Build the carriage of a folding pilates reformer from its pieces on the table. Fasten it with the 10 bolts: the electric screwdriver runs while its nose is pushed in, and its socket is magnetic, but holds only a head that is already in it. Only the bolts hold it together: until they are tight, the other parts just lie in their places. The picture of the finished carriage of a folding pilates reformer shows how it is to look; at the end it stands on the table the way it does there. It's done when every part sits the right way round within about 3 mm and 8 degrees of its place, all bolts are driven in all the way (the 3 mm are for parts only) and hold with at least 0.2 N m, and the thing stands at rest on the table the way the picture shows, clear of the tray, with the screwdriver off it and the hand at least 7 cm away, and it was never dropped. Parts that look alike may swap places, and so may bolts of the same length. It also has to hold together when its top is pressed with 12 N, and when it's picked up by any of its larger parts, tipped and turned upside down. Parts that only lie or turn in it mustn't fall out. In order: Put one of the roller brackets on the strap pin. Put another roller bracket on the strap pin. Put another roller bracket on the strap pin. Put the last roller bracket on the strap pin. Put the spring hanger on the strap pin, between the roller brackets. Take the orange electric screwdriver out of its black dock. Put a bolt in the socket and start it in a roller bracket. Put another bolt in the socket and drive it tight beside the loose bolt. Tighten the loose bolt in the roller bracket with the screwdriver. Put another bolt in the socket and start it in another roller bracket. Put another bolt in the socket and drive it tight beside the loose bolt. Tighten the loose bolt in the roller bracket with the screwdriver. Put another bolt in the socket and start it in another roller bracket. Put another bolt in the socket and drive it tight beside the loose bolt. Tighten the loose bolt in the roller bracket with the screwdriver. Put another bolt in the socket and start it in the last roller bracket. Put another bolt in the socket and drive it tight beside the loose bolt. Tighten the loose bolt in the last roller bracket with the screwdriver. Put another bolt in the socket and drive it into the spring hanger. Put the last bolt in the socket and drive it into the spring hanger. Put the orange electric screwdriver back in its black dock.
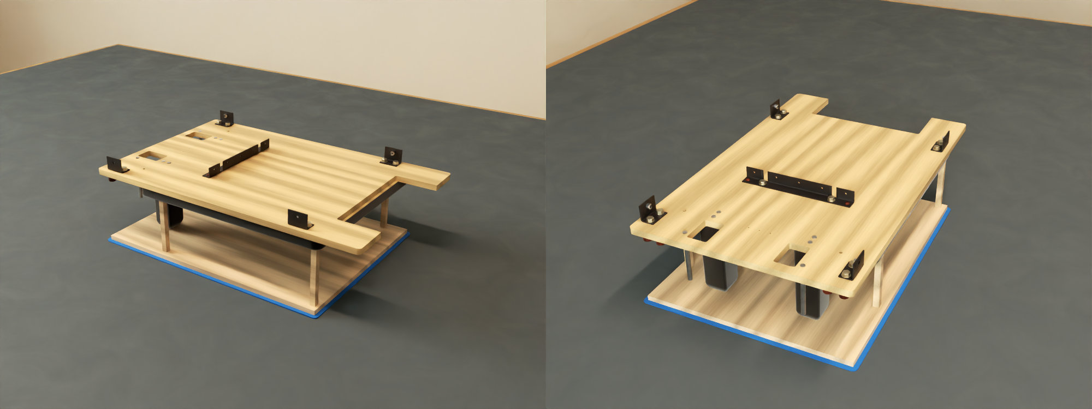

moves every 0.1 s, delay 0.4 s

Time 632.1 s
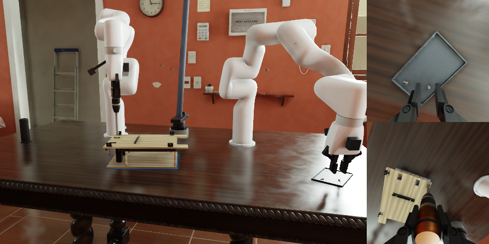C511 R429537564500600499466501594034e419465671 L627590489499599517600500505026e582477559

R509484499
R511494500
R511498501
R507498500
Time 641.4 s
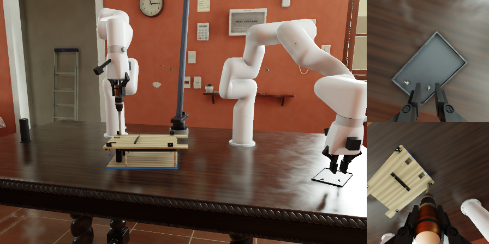C511 R432535565500600499425501566034e415464670 L627590489499599517600500505026e582477559

hold
Re505501502
hold
R500502500
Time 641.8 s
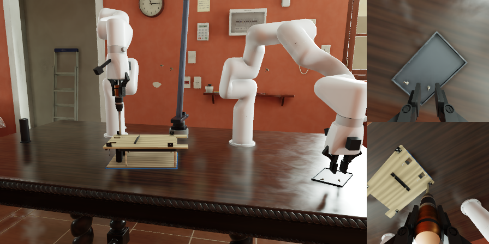C511 R432535565500600499425501566034e415464670 L627590489499599517600500505026e582477559

R500503500
R500504500
R500504500
R500504500
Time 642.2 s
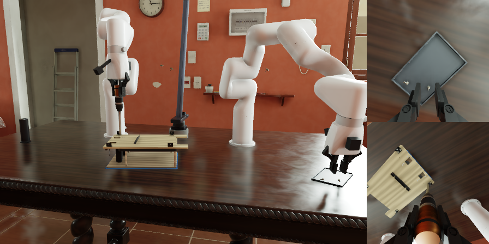C511 R432535565500600499425501566034e416464670 L627590489499599517600500505026e582477559

R500504501
R500504501
hold
R500505500
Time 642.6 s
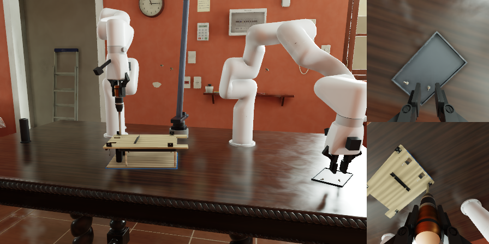C511 R432536565500600500425501566034e416464670 L627590489499599517600500505026e582477559

hold
hold
hold
hold
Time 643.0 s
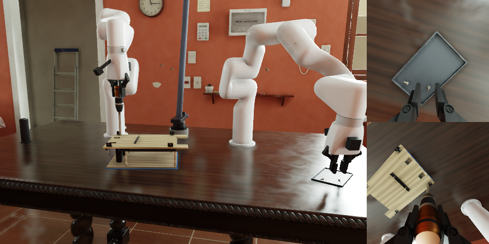C511 R432536565500600499425501566034e416464670 L627590489499599517600500505026e582477559

hold
R500505501
hold
hold
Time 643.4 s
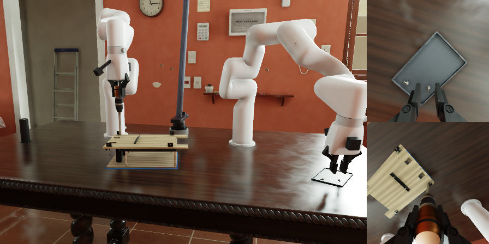C511 R432536565501600500425501566034e416464670 L627590489499599517600500505026e582477559

hold
R500504500
hold
hold
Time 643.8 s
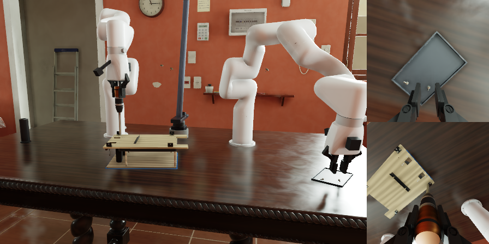C511 R432537565501600499425501566034e416464670 L627590489499599517600500505026e582477559

R500505501
hold
hold
hold
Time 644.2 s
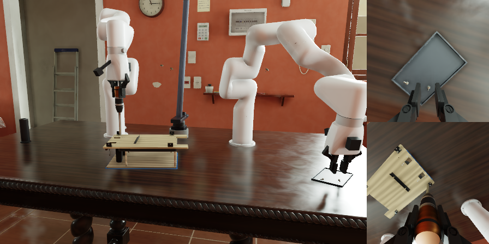C511 R432537565500600499425501566034e416464670 L627590489499599517600500505026e582477559

R500504500
hold
hold
hold
R500503501
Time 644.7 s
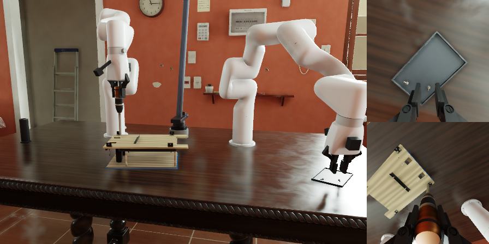C511 R432537565500600499425501566034e416464670 L627590489499599517600500505026e582477559

R500499501
R499495501
R499489501
R499484501
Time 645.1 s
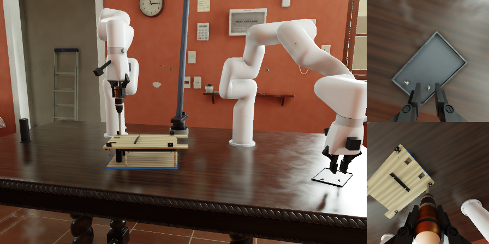C511 R432537565500600499425501566034e416464670 L627590489499599517600500505026e582477559

R502484501
R502492502
R504496502
R503497502
